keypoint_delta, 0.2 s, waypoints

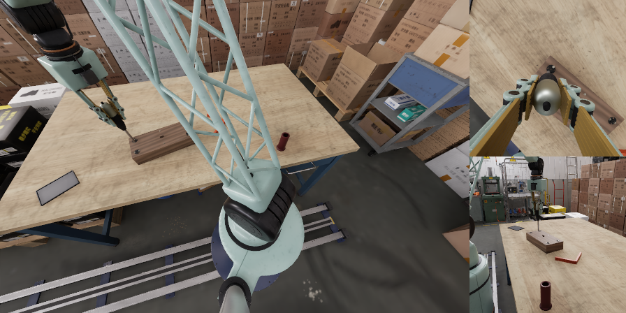R -501 445 507, -4 100 1, 51 1 86, 35. Base. Camera 668, 0 82 57, 100 0 0

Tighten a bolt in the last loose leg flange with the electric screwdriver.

R500504499506501512494501492 B500500500
